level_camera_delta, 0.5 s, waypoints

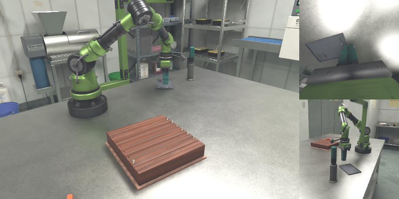R 79 383 1078, 0 100 0, -14 0 -99, 6. Camera 432, -1 41 91, 100 2 0

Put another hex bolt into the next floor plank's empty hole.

R542471321500567500494
